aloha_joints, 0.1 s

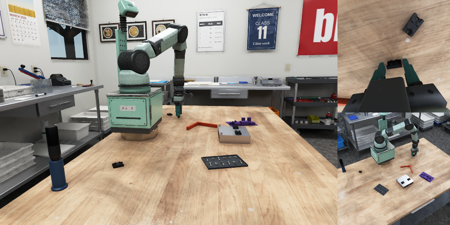R joints -59 59 18 104 -42 24 -69, 140 416 28, 0 0 -100, 7 100 0, 48. Camera 391 -1065 372, -21 95 -22, 98 21 -2
[-1.026, 1.032, 0.314, 1.814, -0.726, 0.419, -1.201, 0.51]

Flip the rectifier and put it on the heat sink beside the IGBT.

[-1.396, 1.017, 0.049, 1.845, -0.991, 0.450, -0.714, 0.51]
